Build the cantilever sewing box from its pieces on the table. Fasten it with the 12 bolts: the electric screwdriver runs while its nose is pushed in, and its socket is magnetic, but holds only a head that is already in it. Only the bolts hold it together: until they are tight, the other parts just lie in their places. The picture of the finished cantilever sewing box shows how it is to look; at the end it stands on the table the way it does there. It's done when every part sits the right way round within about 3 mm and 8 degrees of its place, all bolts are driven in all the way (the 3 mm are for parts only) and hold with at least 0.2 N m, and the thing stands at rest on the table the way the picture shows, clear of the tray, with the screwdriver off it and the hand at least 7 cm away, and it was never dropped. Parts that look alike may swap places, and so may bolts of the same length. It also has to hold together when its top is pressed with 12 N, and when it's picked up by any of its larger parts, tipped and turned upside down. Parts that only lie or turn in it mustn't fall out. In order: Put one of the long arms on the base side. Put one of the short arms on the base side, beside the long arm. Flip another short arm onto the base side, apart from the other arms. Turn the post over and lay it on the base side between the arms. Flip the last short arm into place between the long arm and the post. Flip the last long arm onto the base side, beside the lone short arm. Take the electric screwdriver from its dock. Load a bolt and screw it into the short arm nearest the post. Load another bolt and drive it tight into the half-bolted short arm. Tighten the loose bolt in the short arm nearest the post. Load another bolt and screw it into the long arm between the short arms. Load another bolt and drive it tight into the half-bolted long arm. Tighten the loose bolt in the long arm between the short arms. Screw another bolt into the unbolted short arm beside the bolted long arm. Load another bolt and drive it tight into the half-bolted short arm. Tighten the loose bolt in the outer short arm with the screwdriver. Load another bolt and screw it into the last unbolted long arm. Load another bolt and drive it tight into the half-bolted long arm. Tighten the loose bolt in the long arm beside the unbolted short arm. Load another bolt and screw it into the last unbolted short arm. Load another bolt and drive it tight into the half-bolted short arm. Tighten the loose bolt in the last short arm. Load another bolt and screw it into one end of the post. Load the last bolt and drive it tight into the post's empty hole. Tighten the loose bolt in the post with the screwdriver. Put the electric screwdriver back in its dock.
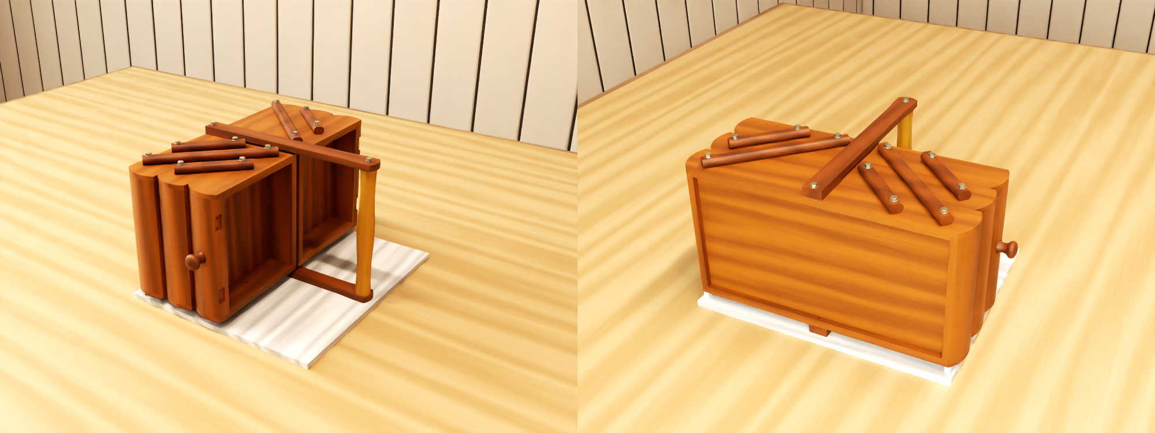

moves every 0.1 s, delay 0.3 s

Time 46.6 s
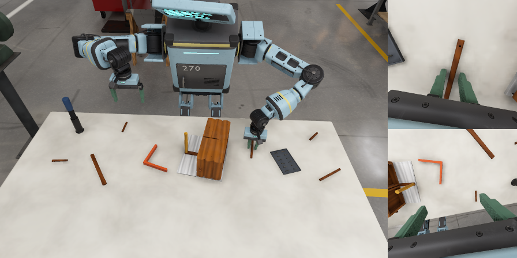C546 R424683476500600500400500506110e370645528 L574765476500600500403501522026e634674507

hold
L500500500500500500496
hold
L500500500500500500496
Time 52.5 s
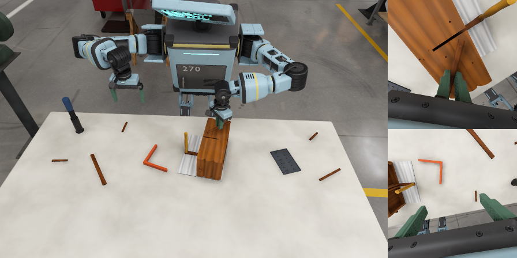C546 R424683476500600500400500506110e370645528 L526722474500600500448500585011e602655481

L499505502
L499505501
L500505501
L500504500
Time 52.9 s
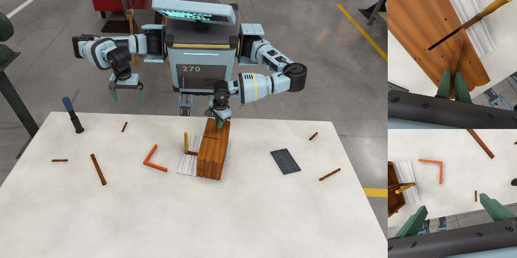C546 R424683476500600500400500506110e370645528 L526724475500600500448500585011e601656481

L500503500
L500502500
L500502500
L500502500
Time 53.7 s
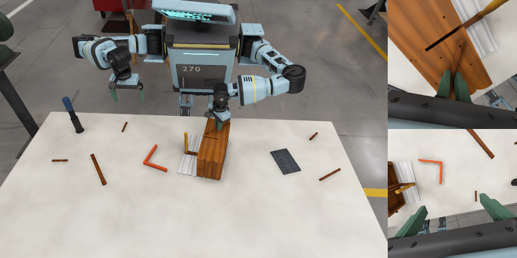C546 R424683476500600500400500506110e370645528 L525727475500600500448500585011e601658480

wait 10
L500500500500500500506
hold
hold
hold
hold
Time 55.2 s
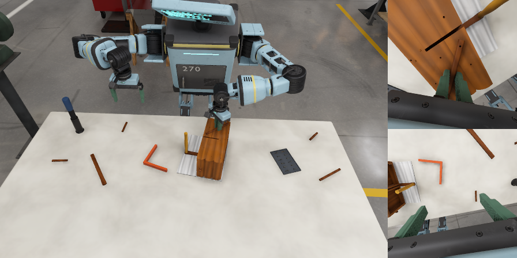C546 R424683476500600500400500506110e370645528 L525727475500600500448500585017e601658480

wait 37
R499499501 L500499500
R497497505 L500493500
R493499509 L500487500
R489511515 L503482500
R485524520500501500492 L509480500
R483533523 L520477498
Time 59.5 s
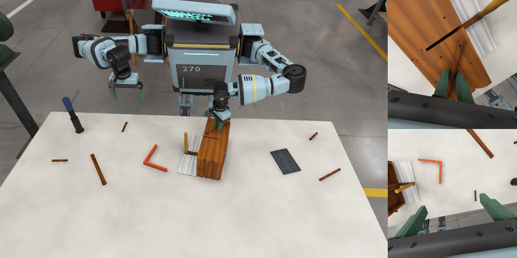C546 R423682477500600499400500506110e369645529 L525725475500600500448500585017e601657480

R483537524500501500485 L531475496
R484539524 L540476495
R484539523500501500487 L545477495e538489527
R484539523500502500500 L547480496
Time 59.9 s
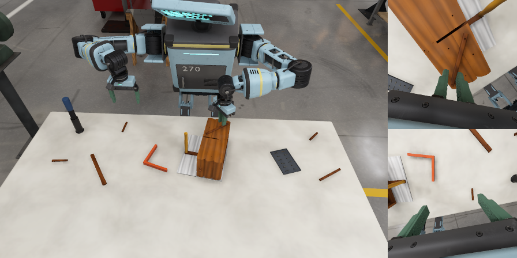C546 R416694486500600499400500507095e364651539 L532716475500600499448500585017e606653483

R484539523500502500487 L547481495
R484539523 L547482495
R484539523500501500491 L547482494
R484539522500502501500 L545484495
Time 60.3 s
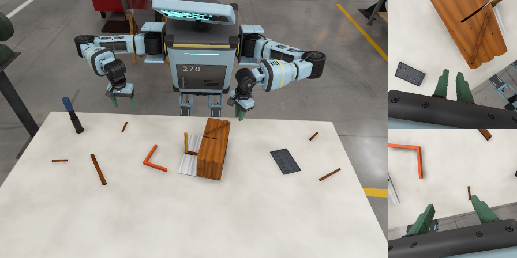C546 R409711496500600499400501509070e361658554 L551706473500600499448500585017e623649494

R484540521 L540485496e520498528
R485540521500501500500e502504523 L532488497
R485540521500501500500 L522492498e509500515
R486538519e502504516 L511498500
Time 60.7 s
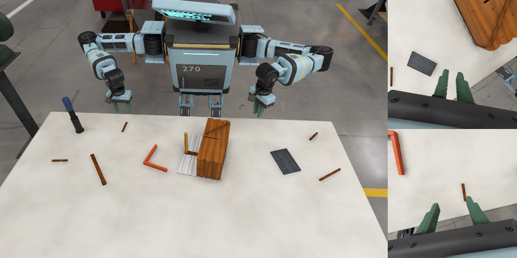C546 R403728506500600500401500511055e360661568 L571699471500600500448500585017e636649508

R487532515500501500503 Le501496503
R491529513e501505506 L500503500
R495517506499500500496 Le500494501
R498512505e500504501
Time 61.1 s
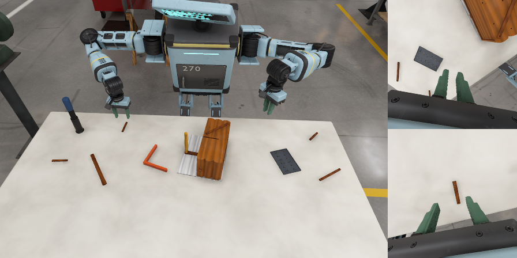C546 R396745514500600500401500512056e361661576 L579696470500600500448500585017e641650515

hold
hold
hold
hold
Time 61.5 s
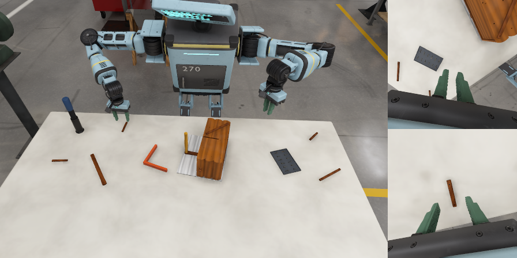C546 R394752517500600500401500513054e361662577 L579695470500600499448501585017e640649515

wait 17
R500504500500501500496
R500511499
R500517499500500500496
R500520499500500500500
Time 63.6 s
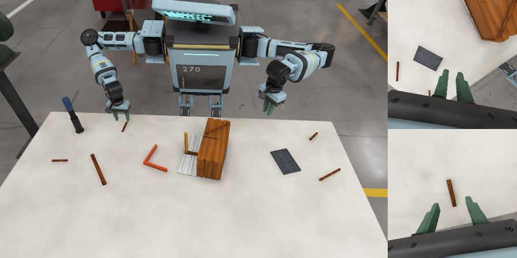C546 R394752517500600500401500513053e361662577 L579696470500600500448500585017e640649515

R501518499500501500496
R501516500
R501513500500500500496
R500511500
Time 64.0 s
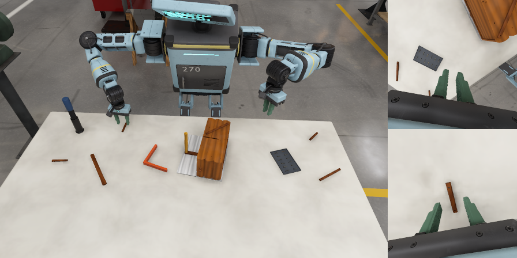C546 R395759516500600500401500514042e360663573 L579696470500600500448500585017e640649515

R500508500500500500496
R500504500
R500501500500500500496
hold
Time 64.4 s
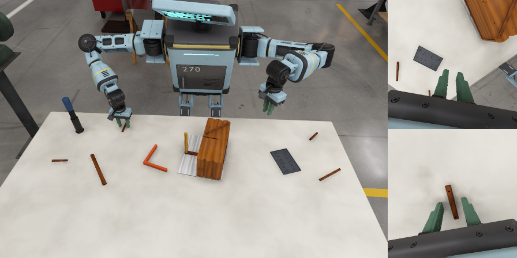C546 R395765516500600500401500514034e360664569 L579696470500600500448500585017e640649515

R500500500500500500496
hold
R500499499500500500496
hold
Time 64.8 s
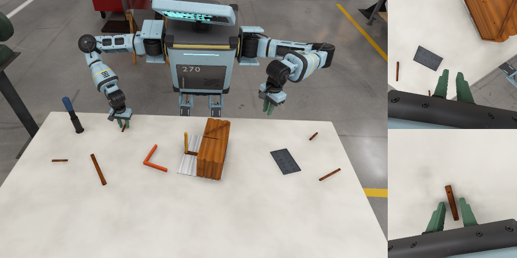C546 R395765516500600500401500514026e360664568 L579696470500600500448500585017e640649515

R500500500500500500496
hold
R500500500500500500496
R500500500
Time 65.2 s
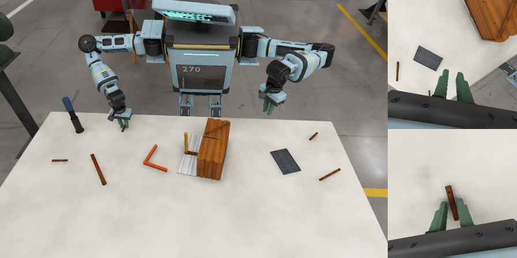C546 R395765516500600500401500514018e360664568 L579696470500600500448500585017e640649515

R500500500500500500496
hold
R500500500500500500497
hold
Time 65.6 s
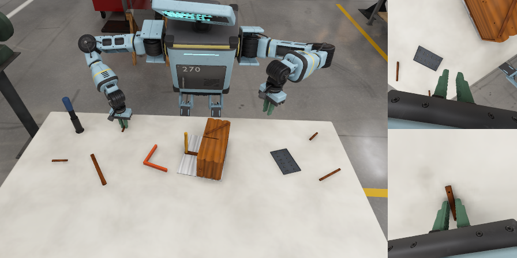C546 R395765516500600500401500514011e360664568 L579696470500600500448500585017e640649515

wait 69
R500493499
R501483498
R506474494500501500500
R513467488500503500500
R522465482500505500500
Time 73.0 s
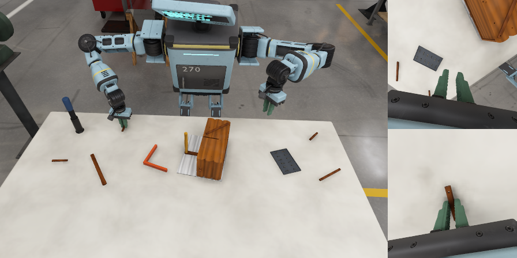C546 R395763516500600500401500514011e360664568 L579696470500600500448500585017e640649515

R530467477500506500500
R535471475500507500500
R538475475500508500500e503497454
R540477475500509500500
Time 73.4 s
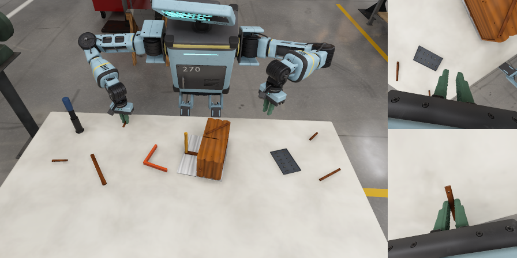C546 R402749510500600500402500519011e360663569 L579695470500600500448500585017e640649515

R542479476500510500500
R544482478501510500500e514495445
R545481479500510500500
R545482480500511499500
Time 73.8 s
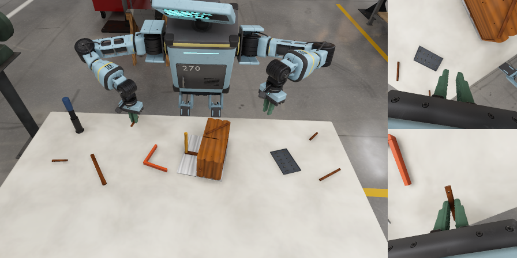C546 R418738499500600499405500531011e361662550 L579695470500600500448500585017e640648515

R546483482500511499500e526492451
R547484484500511500500
R548485485500511500500
R548485486500512499500e536492458
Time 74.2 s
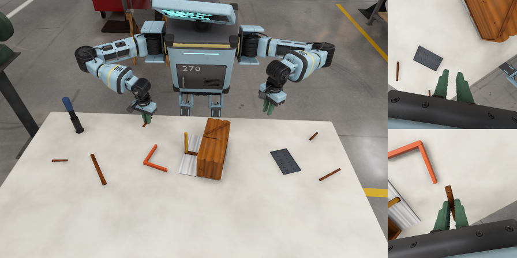C546 R438730490500600500411500546011e369660527 L579696470500600500448500585017e640649515

R549486488500512499500
R550487490500511500500
R551487491499510500500
R550488493500510500500e545492472
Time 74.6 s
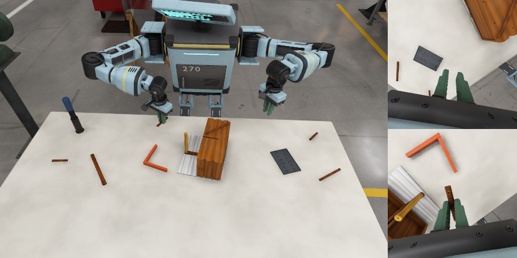C546 R459724484500600501421500561011e383657507 L579696470500600500448500585017e640649515

R550489496500510499500
R551490498499510499500
R552492500500509500500
R552494501500508500500e551495485
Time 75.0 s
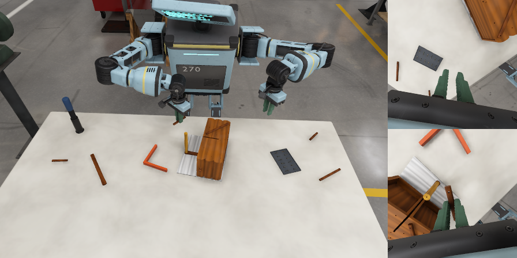C546 R481718480499600501431499573011e403654492 L579695470500600500448500585017e640649515

R552497504500507499500
R548503507499507499500
R542509509499506500500
R530516508500503500500
